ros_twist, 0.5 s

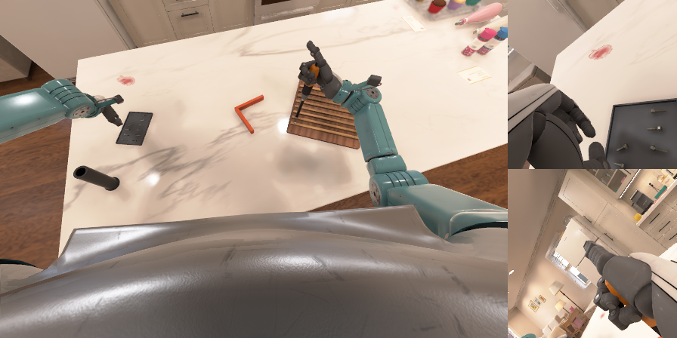R 535 -145 214, -28 95 15, 96 26 11, 0, tips 67 94 79, 22 40 69, 5 34 57. L 565 462 43, 0 0 -100, -83 -56 0, 2, tips 18 -34 106, 18 -59 108, 6 -43 74. Base. Head -4 68. Camera 135 -4 550, 37 -3 -93, -7 -100 0

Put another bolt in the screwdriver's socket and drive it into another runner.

right_twist: {linear: {x: 0.000, y: 0.001, z: -0.001}, angular: {x: 0.00, y: 0.00, z: 0.00}}
right_gripper: {position: 0.000}
right_thumb: {thumb_x: 0.000, thumb_y: 0.000, thumb_z: 0.000}
right_index: {index_x: 0.000, index_y: 0.000, index_z: 0.000}
right_middle: {middle_x: 0.000, middle_y: 0.000, middle_z: 0.000}
left_twist: {linear: {x: 0.000, y: 0.000, z: 0.000}, angular: {x: 0.00, y: 0.00, z: 0.00}}
left_gripper: {position: 0.003}
left_thumb: {thumb_x: 0.000, thumb_y: 0.000, thumb_z: 0.000}
left_index: {index_x: 0.000, index_y: 0.000, index_z: 0.000}
left_middle: {middle_x: 0.000, middle_y: 0.000, middle_z: 0.000}
cmd_vel: {linear: {x: 0.000, y: 0.000}, angular: {z: 0.000}}
head: {pan: 0.00, tilt: 0.00}
